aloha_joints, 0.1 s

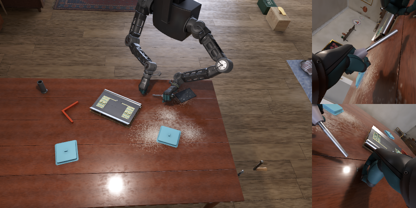R joints 32 1 -67 88 -1 -78 57, 464 132 4, 0 0 -100, 98 21 0, 0, tips 17 41 106, 20 50 107, 6 45 63, -10 43 56. L joints 60 72 -115 124 -37 -73 95, 457 342 45, 56 40 -73, -83 22 -52, 0, tips 36 -63 103, 19 -35 72, 5 -34 71, -9 -31 65. Torso joints 404. Base. Camera 1365 851 1419, -50 -33 -80, -64 77 8
[1.039, 1.255, -2.006, 2.157, -0.654, -1.273, 1.654, 0.00, 0.036, -0.063, 0.103, 0.019, -0.035, 0.072, 0.005, -0.034, 0.071, -0.009, -0.031, 0.065, 0.558, 0.020, -1.167, 1.535, -0.010, -1.370, 0.997, 0.00, 0.017, 0.041, 0.106, 0.020, 0.050, 0.107, 0.006, 0.045, 0.063, -0.010, 0.043, 0.056, 0.404, 0.000, 0.000, 0.000]

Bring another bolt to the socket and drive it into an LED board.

[1.045, 1.266, -2.002, 2.164, -0.641, -1.261, 1.649, 0.00, 0.035, -0.064, 0.102, 0.021, -0.045, 0.057, 0.005, -0.045, 0.058, -0.010, -0.043, 0.052, 0.558, 0.019, -1.167, 1.534, -0.011, -1.370, 0.997, 0.00, 0.021, 0.062, 0.091, 0.024, 0.031, 0.092, 0.006, 0.045, 0.063, -0.010, 0.043, 0.056, 0.404, 0.000, 0.000, 0.000]
